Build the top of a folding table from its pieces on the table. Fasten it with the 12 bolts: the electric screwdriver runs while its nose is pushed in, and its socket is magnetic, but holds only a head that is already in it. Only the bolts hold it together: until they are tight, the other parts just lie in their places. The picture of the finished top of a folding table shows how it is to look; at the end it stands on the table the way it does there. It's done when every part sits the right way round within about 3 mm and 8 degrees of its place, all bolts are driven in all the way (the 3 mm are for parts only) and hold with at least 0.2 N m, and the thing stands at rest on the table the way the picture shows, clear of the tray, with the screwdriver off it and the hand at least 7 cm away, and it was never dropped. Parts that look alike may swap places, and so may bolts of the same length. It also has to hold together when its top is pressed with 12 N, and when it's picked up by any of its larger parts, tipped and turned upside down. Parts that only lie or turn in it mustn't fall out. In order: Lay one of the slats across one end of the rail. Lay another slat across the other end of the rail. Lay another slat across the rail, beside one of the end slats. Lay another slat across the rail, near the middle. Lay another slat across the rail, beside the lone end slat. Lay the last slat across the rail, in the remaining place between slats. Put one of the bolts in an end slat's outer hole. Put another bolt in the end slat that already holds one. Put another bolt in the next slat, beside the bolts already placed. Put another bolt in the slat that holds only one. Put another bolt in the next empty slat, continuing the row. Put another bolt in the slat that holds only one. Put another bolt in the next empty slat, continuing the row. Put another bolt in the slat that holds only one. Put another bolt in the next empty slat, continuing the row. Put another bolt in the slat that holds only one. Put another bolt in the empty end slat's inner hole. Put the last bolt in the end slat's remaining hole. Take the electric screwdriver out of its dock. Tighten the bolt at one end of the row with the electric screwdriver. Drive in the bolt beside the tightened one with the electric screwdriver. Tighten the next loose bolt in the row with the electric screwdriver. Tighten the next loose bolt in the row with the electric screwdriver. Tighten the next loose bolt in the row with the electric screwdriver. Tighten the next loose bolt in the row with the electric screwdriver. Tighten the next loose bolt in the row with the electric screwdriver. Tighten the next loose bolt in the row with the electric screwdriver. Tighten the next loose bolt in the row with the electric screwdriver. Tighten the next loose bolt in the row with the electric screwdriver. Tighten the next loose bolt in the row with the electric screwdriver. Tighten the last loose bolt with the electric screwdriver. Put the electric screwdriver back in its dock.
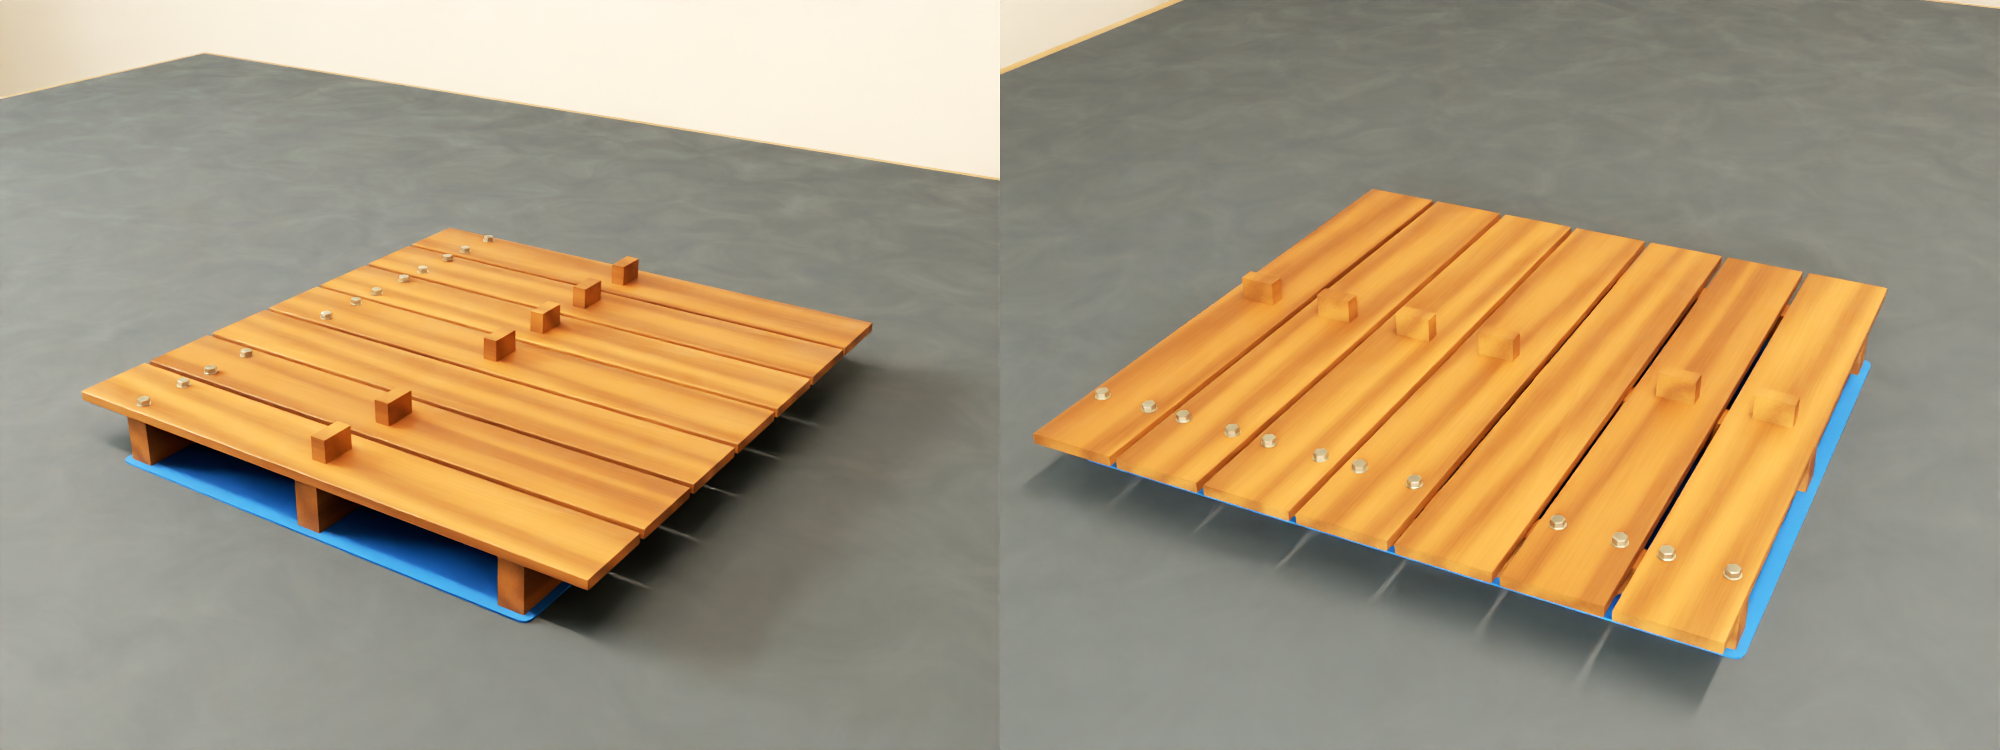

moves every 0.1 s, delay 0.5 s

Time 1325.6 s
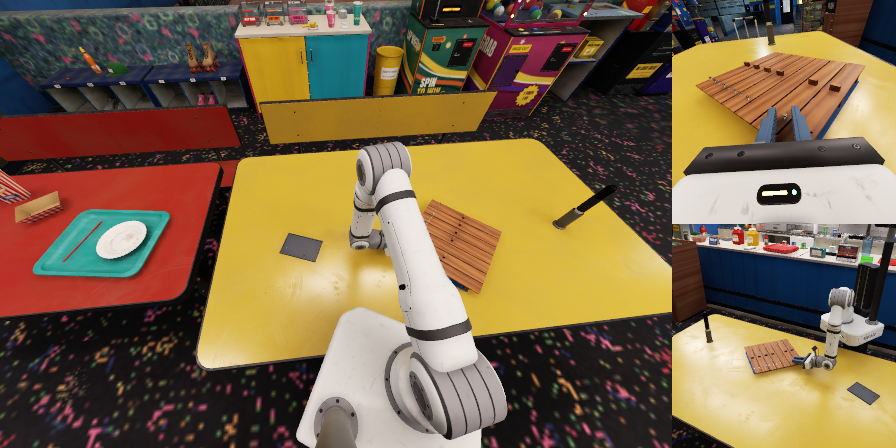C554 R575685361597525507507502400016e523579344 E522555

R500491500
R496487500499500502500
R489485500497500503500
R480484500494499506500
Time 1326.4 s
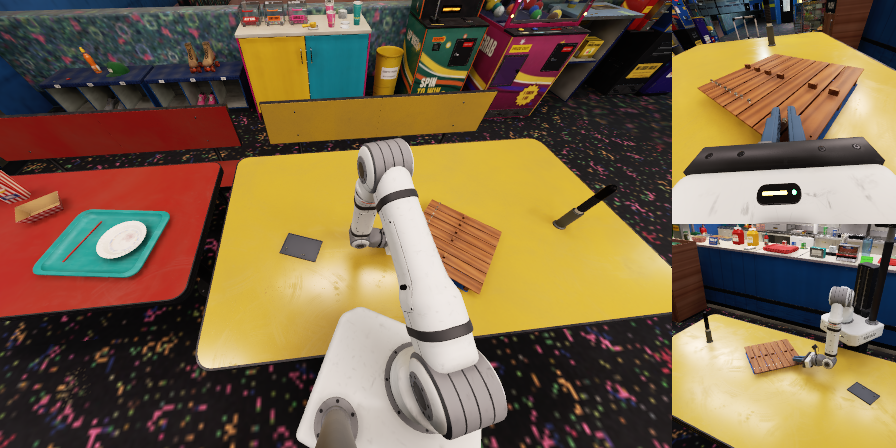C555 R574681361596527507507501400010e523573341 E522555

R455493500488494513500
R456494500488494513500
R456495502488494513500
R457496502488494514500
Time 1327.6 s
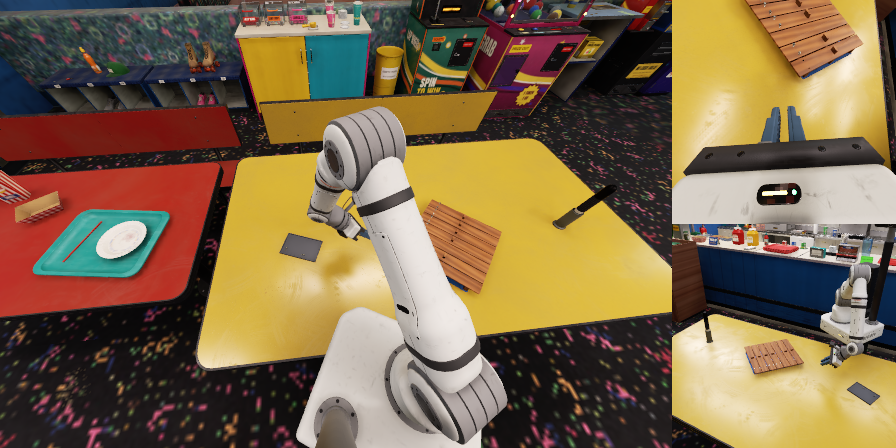C554 R524671361569572502539466414010e508549319 E522555

R455502498492490514500
R456503498493490514500
R457504498494489514500
R457504498494489514500
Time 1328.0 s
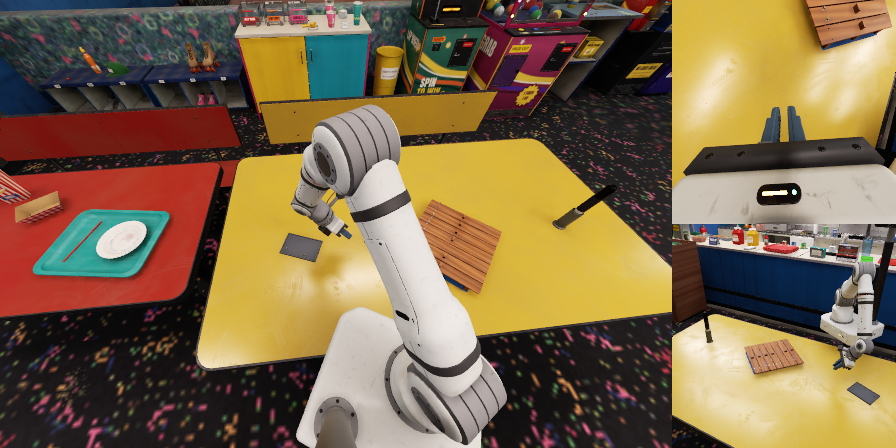C555 R505670361554584500556464425010e504547315 E522555

R456505499494489515500
R455506500495489515500
R456508499496489515500
R457510498497489514500
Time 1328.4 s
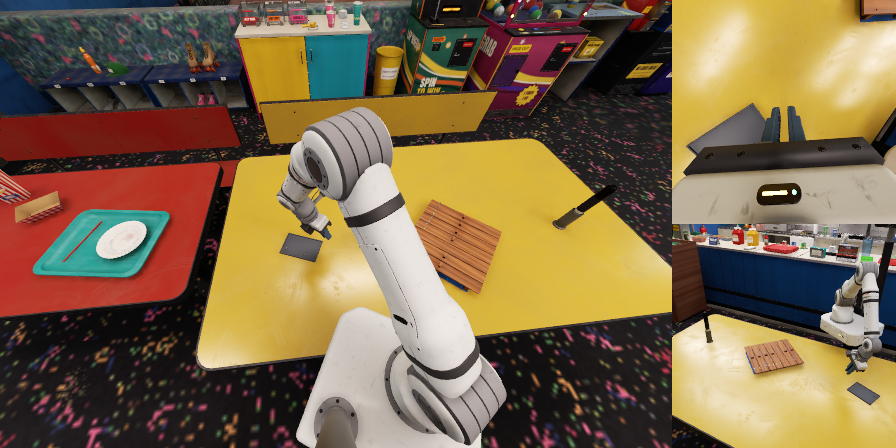C555 R487671360536593498573470439010e501547313 E522555

R458512498497489514500
R464512499498491512500
R475513500499493509500
R486511500499496505500
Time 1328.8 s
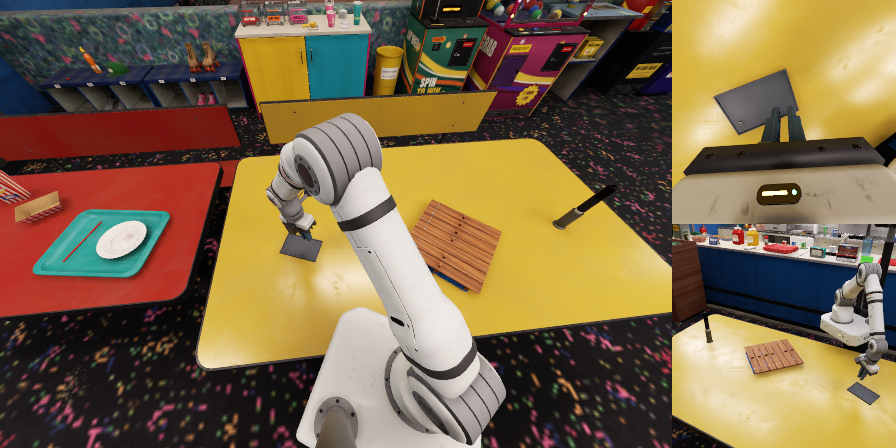C555 R469673360517598495587482454010e498550313 E522555

R494507500
R498503500500500501500
hold
hold
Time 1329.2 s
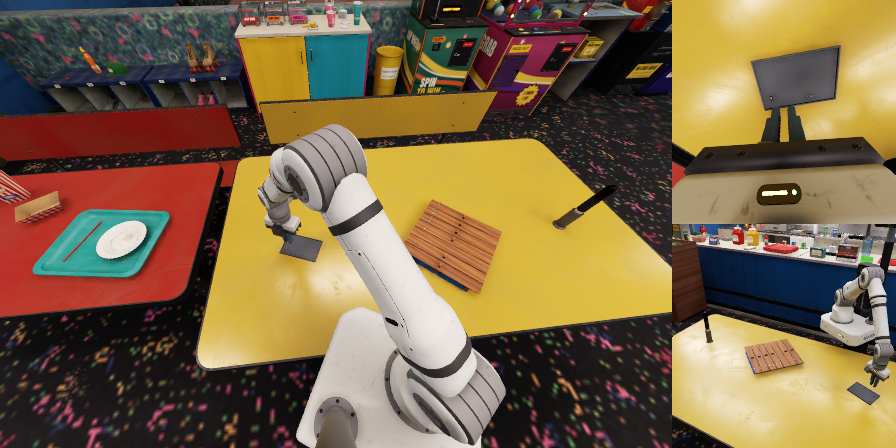C555 R453678359501600493594497467010e494555315 E522555

hold
hold
R501500500
hold
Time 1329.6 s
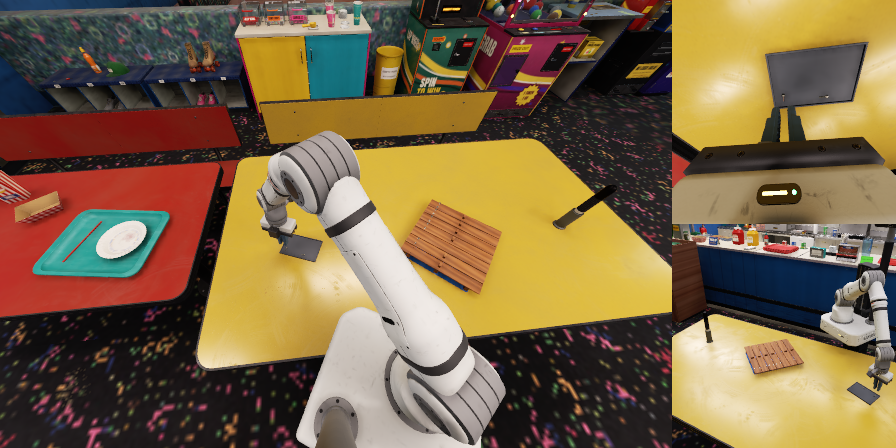C555 R451680359498600492595500470010e493556315 E522555

hold
hold
hold
hold
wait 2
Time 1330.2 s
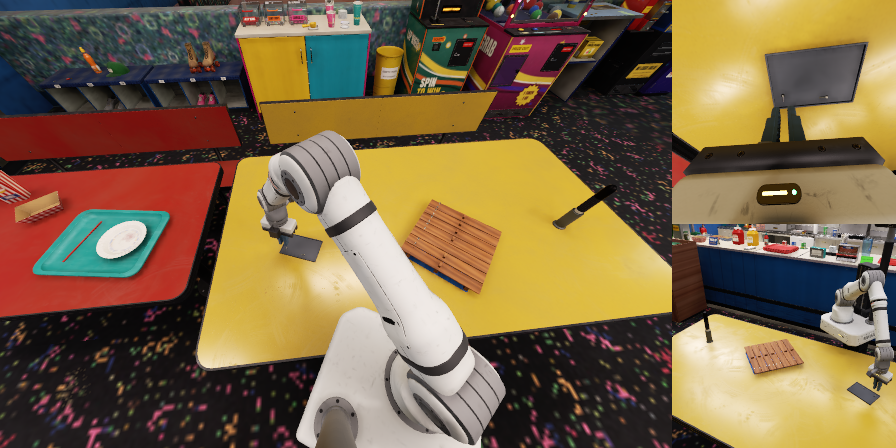C555 R451681359498600492595500469010e493556316 E522555

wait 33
R500502500
R500505501
R500510502
R501517504500501500500
R501519505
R500516504
R500511502
R501508500
R501506500
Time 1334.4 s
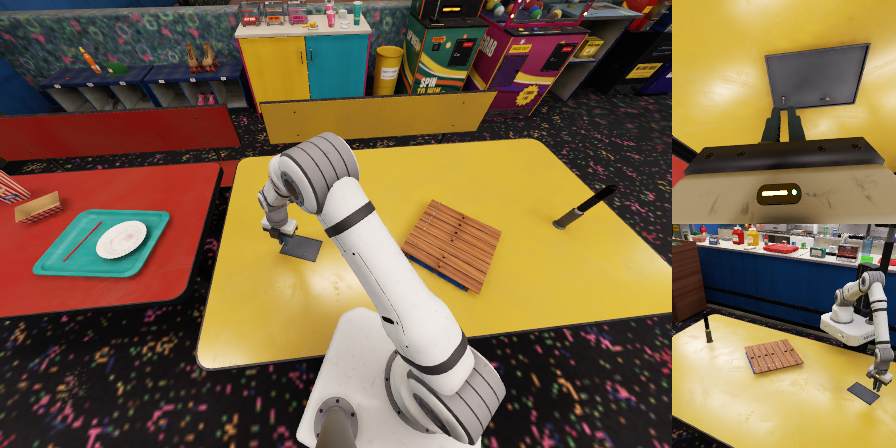C554 R451684360498600492595500469010e492559317 E522555

R501504500
R500503500
R500503500
R500504500
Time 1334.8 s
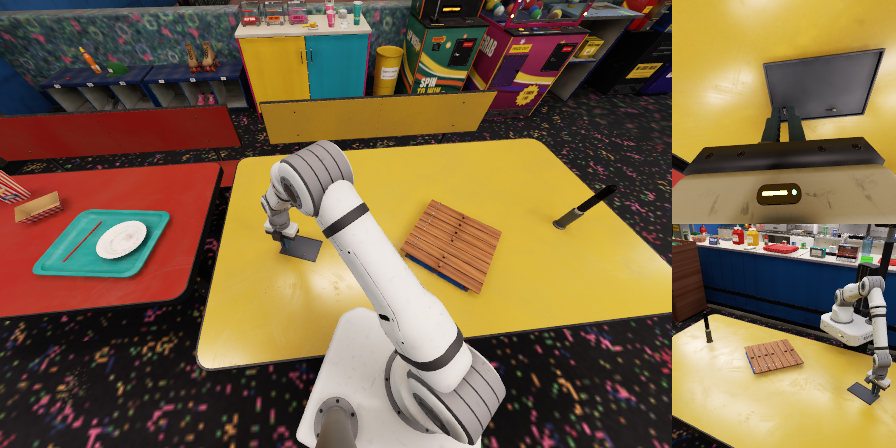C554 R451690361498600492595500469010e491563319 E522555

R500504501
R500503501
R500502500
R500502500500501500490
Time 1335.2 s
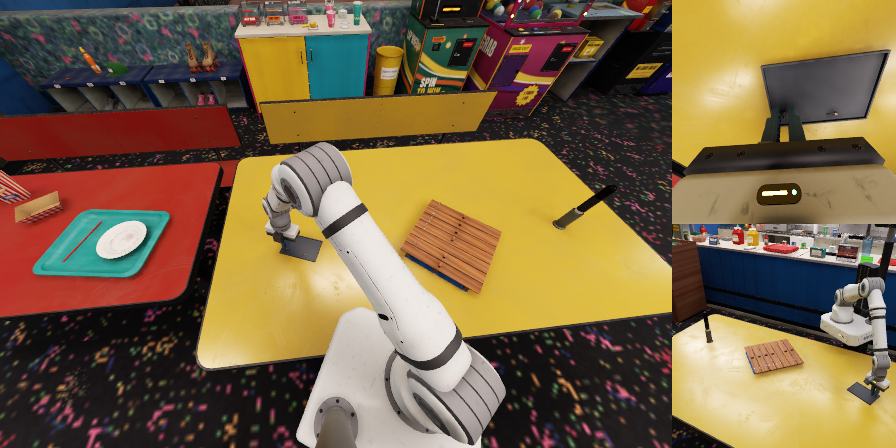C555 R451692361497600492595500469010e491564320 E522555

hold
hold
hold
hold
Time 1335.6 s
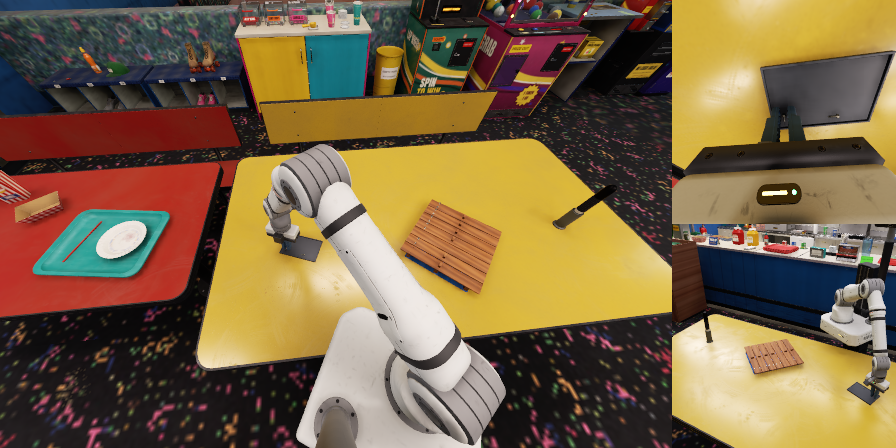C554 R451693362497600492595500469010e490565320 E522555

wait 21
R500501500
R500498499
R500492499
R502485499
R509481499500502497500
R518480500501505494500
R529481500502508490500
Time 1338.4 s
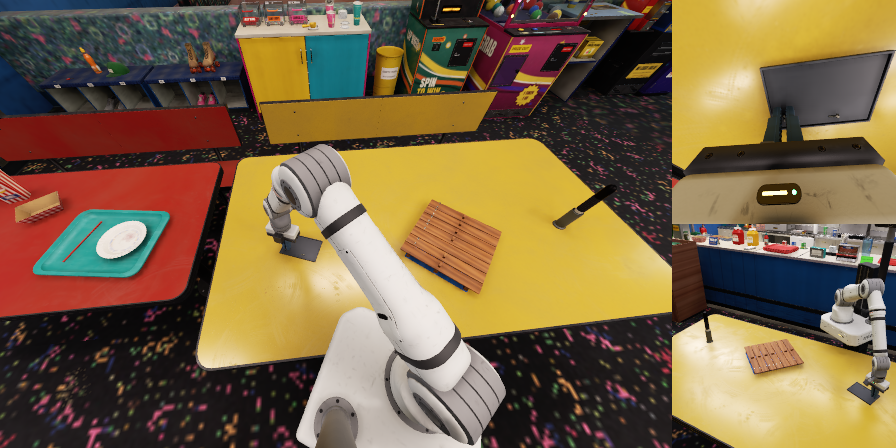C554 R451693362497600492595500468006e491565320 E522555

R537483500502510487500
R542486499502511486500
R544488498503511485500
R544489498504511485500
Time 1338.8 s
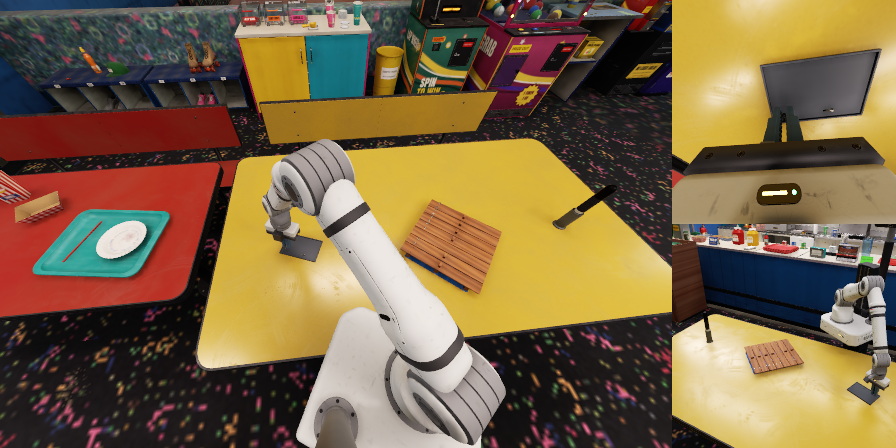C555 R454687361500600493594498466006e493559318 E522555

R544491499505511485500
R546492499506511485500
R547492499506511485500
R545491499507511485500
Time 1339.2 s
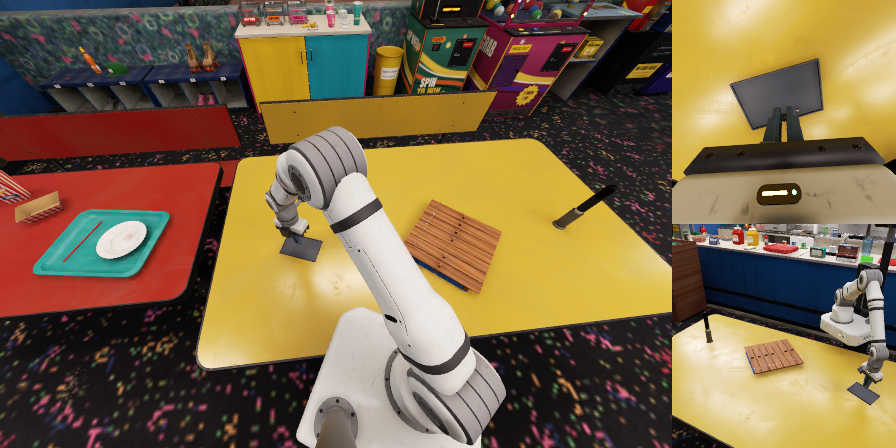C555 R469680361516599495587484453006e497553316 E522555

R544492499507511485500
R544494498508510485500
R545495499508510485500
R545496498509510485500
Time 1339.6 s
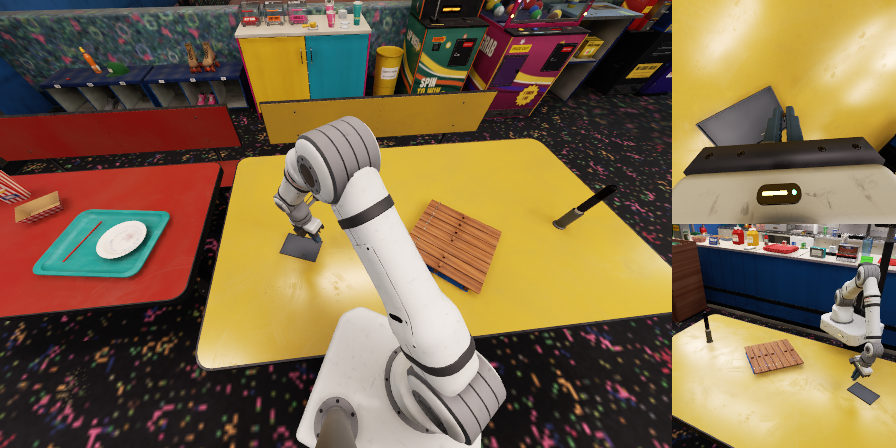C555 R487677360535594498573471438006e501550316 E522555

R545497498509509486500
R545497498510509486500
R546497498510509486500
R545497499510508486500
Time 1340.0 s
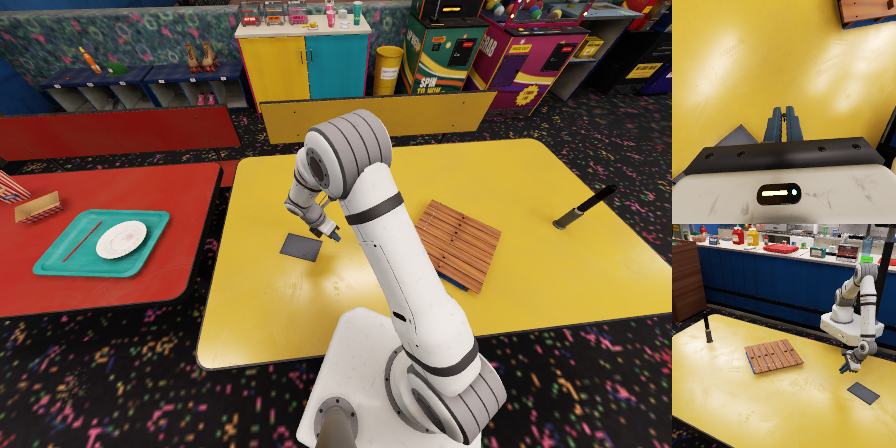C555 R505674360553585500556465425006e504549317 E522555

R544498499511507486500
R544499499512507486500
R544500499512507486500
R543500499512506486500
